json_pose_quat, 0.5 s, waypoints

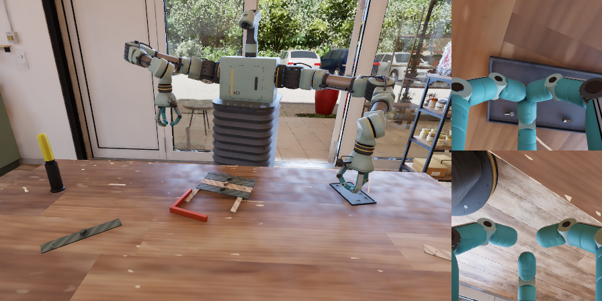R 367 -288 174, 0 0 -100, 28 -96 0, 21, tips 0 -19 133, 16 9 132, -16 10 133. L 440 484 35, 5 -7 -100, -40 -92 4, 1, tips 0 7 132, 8 -5 132, -8 -5 132. Base. Camera 1333 279 511, -88 -27 -38, -30 95 2
{"right": {"position": [0.367, -0.288, 0.174], "rotation": [0.001, 0.990, 0.141, 0.001], "gripper": 0.021, "thumb": [0.000, -0.019, 0.133], "index": [0.016, 0.009, 0.132], "middle": [-0.016, 0.010, 0.133]}, "left": {"position": [0.440, 0.484, 0.035], "rotation": [0.028, 0.978, -0.204, 0.033], "gripper": 0.001, "thumb": [0.000, 0.007, 0.132], "index": [0.008, -0.005, 0.132], "middle": [-0.008, -0.005, 0.132]}, "base": [0.000, 0.000, 0.000]}

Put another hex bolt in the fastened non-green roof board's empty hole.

{"right": {"position": [0.367, -0.289, 0.174], "gripper": 0.022, "middle": [-0.017, 0.009, 0.133]}, "left": {"position": [0.462, 0.289, 0.047], "rotation": [0.012, 0.944, -0.328, 0.022], "gripper": 0.000, "index": [0.006, -0.004, 0.131], "middle": [-0.007, -0.004, 0.131]}, "base": [0.000, 0.000, -0.001]}
